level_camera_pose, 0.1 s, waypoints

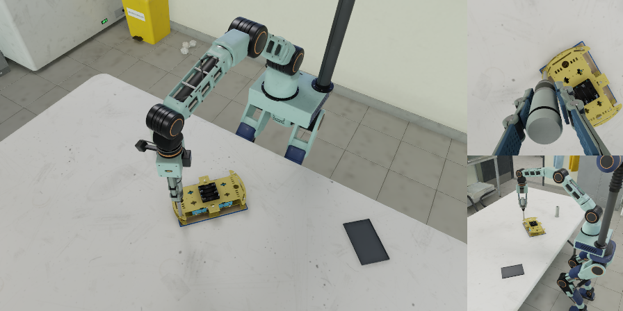R -137 873 584, 0 100 0, 2 0 100, 34. Base. Camera 1830, 3 77 63, 100 -3 0
R466718396500600500502500600034 B500500500

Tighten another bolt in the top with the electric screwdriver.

R466720396501600500503500600020
